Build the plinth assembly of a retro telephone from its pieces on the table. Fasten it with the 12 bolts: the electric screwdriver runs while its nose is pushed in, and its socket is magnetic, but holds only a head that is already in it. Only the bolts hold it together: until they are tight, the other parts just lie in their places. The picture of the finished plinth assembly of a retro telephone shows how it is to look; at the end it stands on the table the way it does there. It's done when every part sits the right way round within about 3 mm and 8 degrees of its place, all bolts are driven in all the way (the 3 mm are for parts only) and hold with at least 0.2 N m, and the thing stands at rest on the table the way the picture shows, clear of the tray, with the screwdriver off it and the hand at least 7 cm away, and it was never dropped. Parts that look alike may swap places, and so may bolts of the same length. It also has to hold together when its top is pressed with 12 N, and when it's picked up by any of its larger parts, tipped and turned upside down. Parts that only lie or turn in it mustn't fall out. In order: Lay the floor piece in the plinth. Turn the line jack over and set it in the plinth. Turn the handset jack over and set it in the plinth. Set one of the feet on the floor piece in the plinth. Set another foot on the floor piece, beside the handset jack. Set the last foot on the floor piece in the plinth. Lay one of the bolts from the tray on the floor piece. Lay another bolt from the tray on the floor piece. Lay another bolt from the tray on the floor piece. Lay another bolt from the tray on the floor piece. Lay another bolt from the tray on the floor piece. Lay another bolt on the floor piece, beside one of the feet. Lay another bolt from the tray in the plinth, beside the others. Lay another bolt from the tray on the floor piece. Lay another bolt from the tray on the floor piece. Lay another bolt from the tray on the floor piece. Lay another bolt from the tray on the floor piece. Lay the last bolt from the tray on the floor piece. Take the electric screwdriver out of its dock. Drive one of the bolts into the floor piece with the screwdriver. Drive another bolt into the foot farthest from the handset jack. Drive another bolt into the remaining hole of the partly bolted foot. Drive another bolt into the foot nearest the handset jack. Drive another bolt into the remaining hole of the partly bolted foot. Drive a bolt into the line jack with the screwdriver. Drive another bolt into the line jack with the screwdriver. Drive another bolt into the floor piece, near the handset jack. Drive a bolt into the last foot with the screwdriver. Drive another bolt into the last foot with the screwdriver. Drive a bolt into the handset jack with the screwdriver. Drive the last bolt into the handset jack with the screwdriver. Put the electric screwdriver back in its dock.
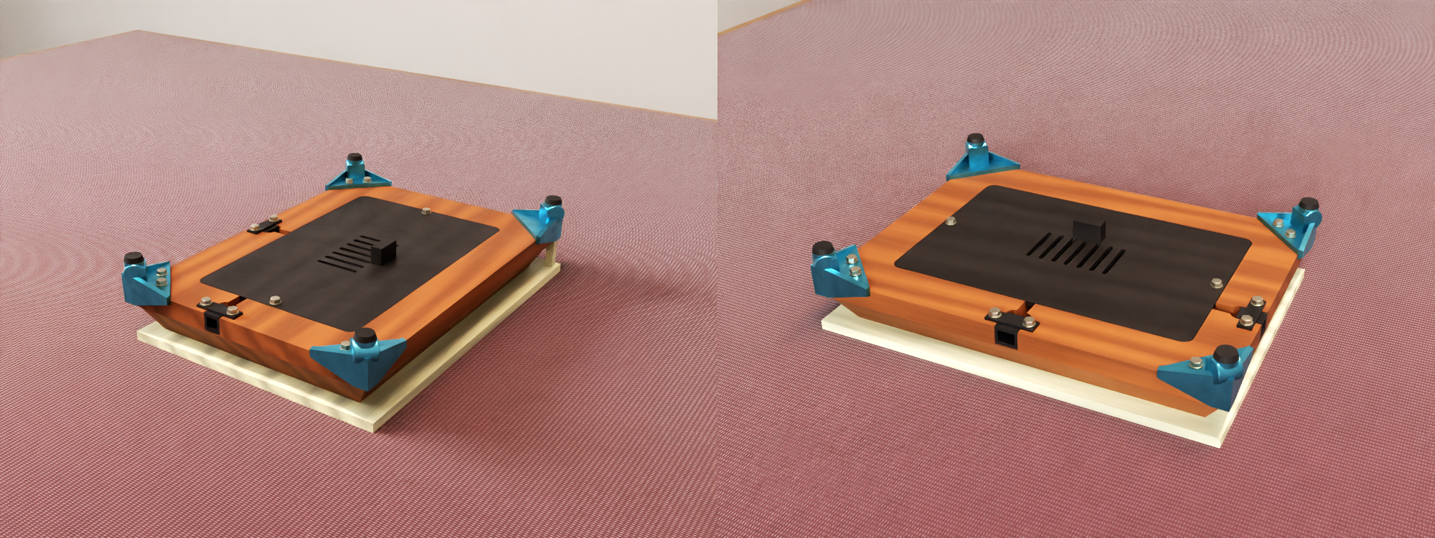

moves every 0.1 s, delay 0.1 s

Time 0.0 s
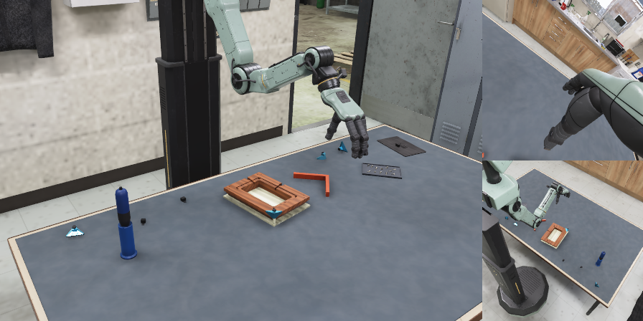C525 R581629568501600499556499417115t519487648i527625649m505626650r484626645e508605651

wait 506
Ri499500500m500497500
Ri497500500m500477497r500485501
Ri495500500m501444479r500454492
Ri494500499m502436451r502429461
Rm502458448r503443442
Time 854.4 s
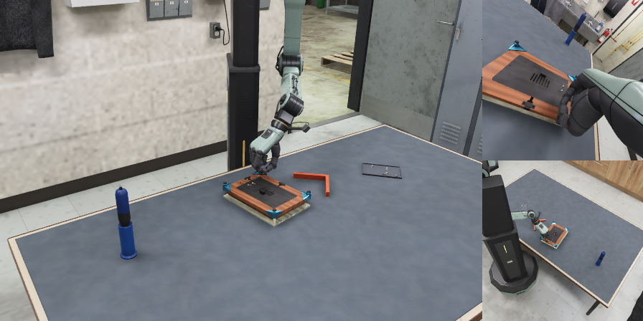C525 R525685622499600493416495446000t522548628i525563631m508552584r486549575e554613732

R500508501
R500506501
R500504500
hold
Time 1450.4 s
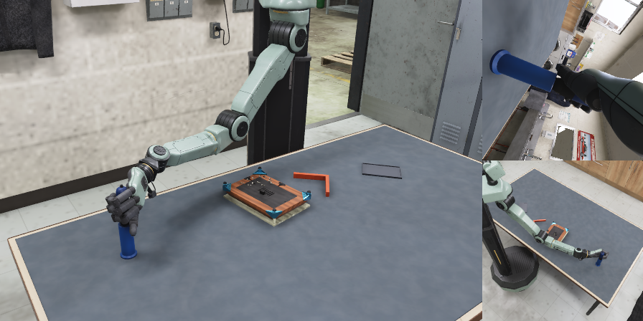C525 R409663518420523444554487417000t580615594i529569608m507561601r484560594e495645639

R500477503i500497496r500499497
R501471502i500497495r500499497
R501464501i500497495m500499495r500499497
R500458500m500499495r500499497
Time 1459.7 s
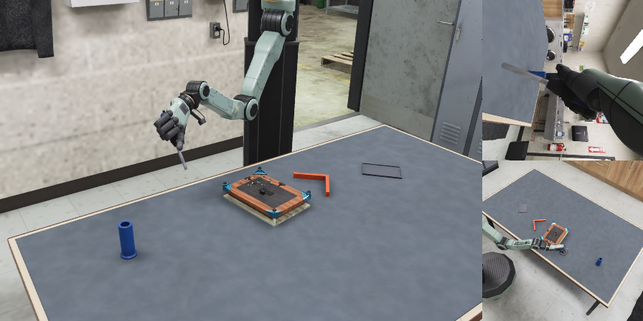C525 R434646605425555462526472408000t579615594i528551601m507544589r485543580e507657718

R538520514502508486500
R539521514502508486500
R541523514502508486500
R541524514502508486500
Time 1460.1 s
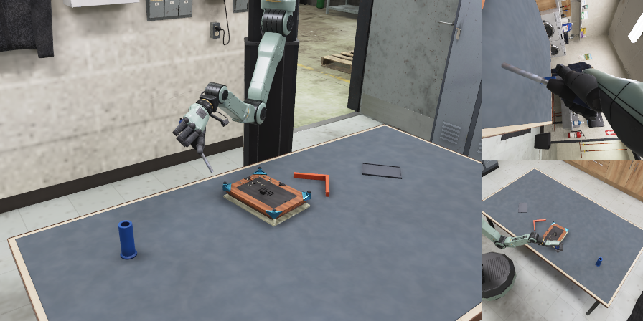C525 R451656611434569471509470405000t579615594i528550601m507544589r485543580e516663723

R541524514502508486500
R542523514502508486500
R542521513501508486500
R542521513501507487500
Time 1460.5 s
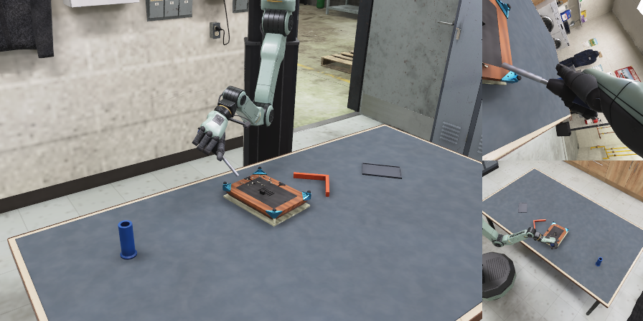C525 R470667618446582480492471405000t579615594i528550601m507544589r485543580e525668729

R541521513502507488500i501500491
R535518511502506489500
R527513509501504491500
R515508505501502495500
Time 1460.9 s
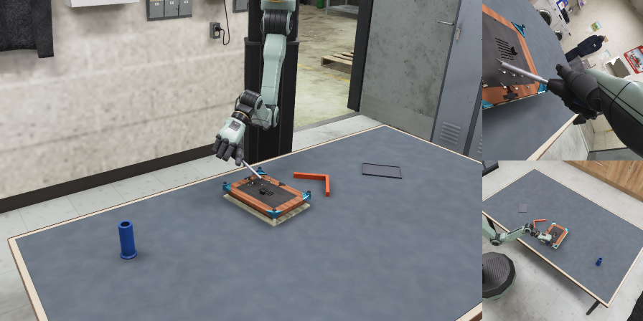C525 R488676623460590485477474406000t579615594i528550601m507544589r485543580e531671734

R505502502
hold
R500499500500500499500
R500499500
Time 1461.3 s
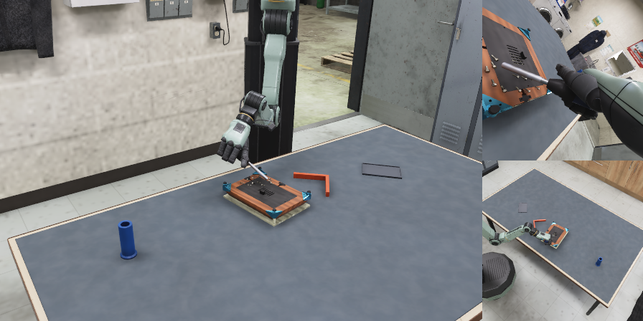C525 R492678625463592487475476406000t579615594i528550601m507544589r485543580e532672735

hold
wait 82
R501501500
R503504499499502499500
R504506498
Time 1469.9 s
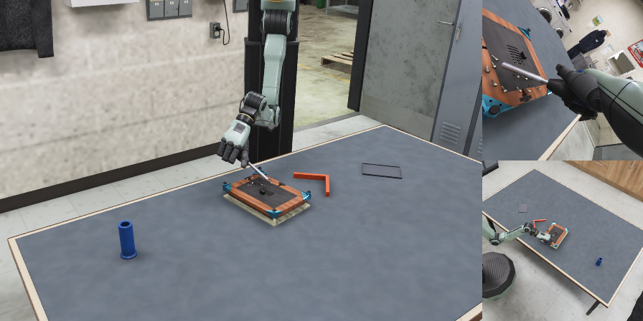C525 R492679624463592487474476406000t579615594i528550601m507544589r485543580e532672735

R505505498499502499500
R505502499
R505500499
R506499498
